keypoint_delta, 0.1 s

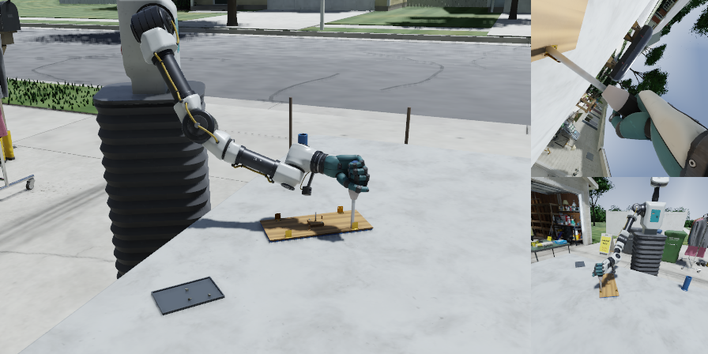R 260 528 1318, 36 9 -93, 93 4 36, 0, tips 35 64 103, 20 38 67, 5 35 68, -10 32 63, -23 34 58. Base. Camera 692, 0 35 94, 100 1 0

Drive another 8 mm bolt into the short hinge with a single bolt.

R494504506513486503512487505t500501499i501509491m500510493r498510488l501509493 B500500500
